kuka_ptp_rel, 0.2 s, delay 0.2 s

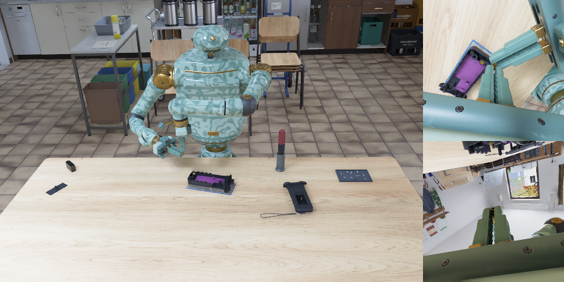R joints -5 38 -10 127 -94 34 -70, 426 -135 147, 58 81 -9, -81 58 0, 5. L joints 95 -9 -85 79 -135 116 -31, 430 -121 176, 0 0 -100, -98 -18 0, 2. Torso joints 274. Base. Camera 1987 142 1078, -87 -7 -48, -6 100 -4

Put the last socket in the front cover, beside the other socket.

R: PTP_REL {A1 -0.11, A2 0.04, A3 0.02, A4 0.13, A5 -0.19, A6 -0.12, A7 0.19}
R: GRIP(20.3)
L: GRIP(0.0)
